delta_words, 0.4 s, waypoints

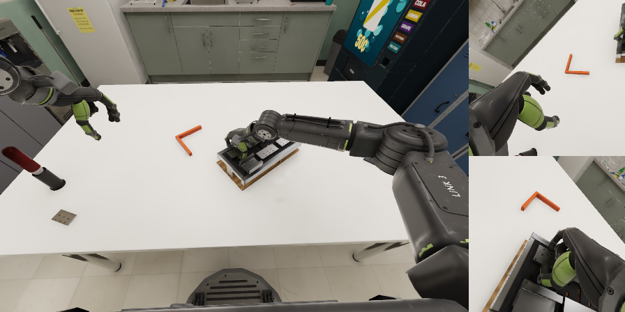R 3 514 450, -9 99 -7, -62 0 79, 18, tips 16 24 106, 17 70 107, 6 45 62, -11 43 55, -21 42 51. L -344 309 368, 0 100 0, -14 0 -99, 58, tips 15 -10 124, 24 -83 125, 7 -83 125, -10 -41 66, -21 -39 59. Base. Head -2 49. Camera 572, 0 76 65, 100 0 0

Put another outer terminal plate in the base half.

R left 1 up 1 away 1 ccw 1 close 15t501510497i501490496m500500500r500500500l500499501 L right 0 tipaway 0 close 1t500500500i499500500m500500500r500500500l500500500 B500500500
